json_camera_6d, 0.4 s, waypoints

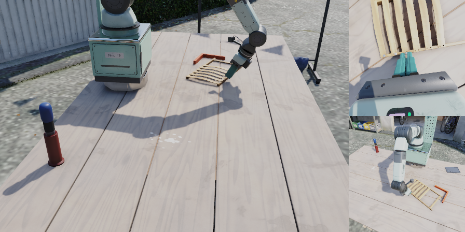R 249 -188 1578, -42 64 64, 52 -41 75, 6. Camera 634, 0 -88 -48
{"arm": {"position": [0.249, -0.188, 1.578], "rotation": [-0.747, -0.645, 0.162, 0.520, -0.414, 0.747], "gripper": 0.006}}

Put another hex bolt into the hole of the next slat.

{"arm": {"position": [0.247, -0.186, 1.583], "rotation": [-0.747, -0.645, 0.162, 0.520, -0.414, 0.747], "gripper": 0.004}}
